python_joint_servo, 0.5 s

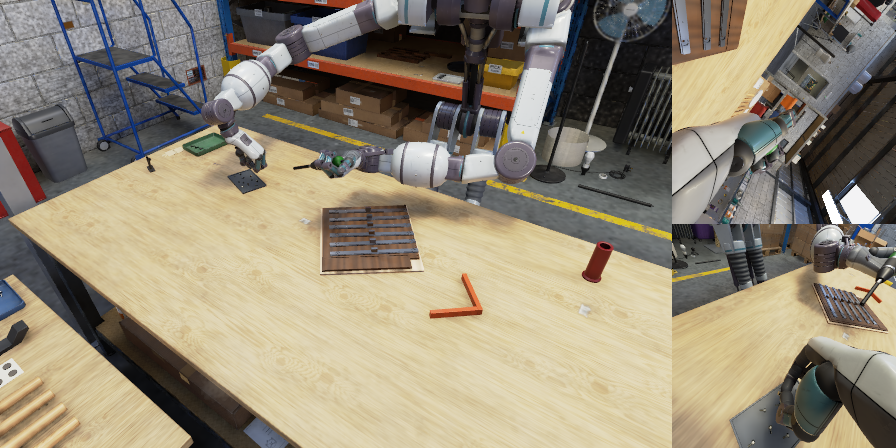R joints 40 68 -36 75 95 -87 -96, 507 -642 52, -14 -25 -96, -8 97 -25, 0, tips 24 49 133, 28 65 135, 9 55 84. L joints 55 7 -84 90 -77 -67 -97, 633 -253 295, 44 -35 83, -88 -1 47, 0, tips 85 -117 98, 32 -63 101, 7 -58 96. Torso joints 524. Base. Camera 1591 313 844, -70 -39 -60, -47 88 -3
right.servo_j([0.705, 1.194, -0.625, 1.312, 1.655, -1.517, -1.670])
right.gripper.move(0.000)
right.move_thumb(0.024, 0.049, 0.133)
right.move_index(0.028, 0.065, 0.135)
right.move_middle(0.009, 0.055, 0.084)
left.servo_j([0.952, 0.122, -1.467, 1.571, -1.339, -1.162, -1.698])
left.gripper.move(0.000)
left.move_thumb(0.085, -0.117, 0.098)
left.move_index(0.032, -0.063, 0.101)
left.move_middle(0.007, -0.058, 0.096)
torso.move(0.524)
base.move(0.000, 0.000, 0.000)

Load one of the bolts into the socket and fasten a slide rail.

right.servo_j([0.677, 1.211, -0.609, 1.372, 1.630, -1.419, -1.359])
right.move_thumb(0.025, 0.052, 0.132)
right.move_index(0.029, 0.064, 0.134)
left.servo_j([0.951, 0.121, -1.465, 1.573, -1.335, -1.161, -1.700])
left.move_thumb(0.083, -0.117, 0.098)
left.move_index(0.032, -0.062, 0.098)
left.move_middle(0.007, -0.058, 0.093)
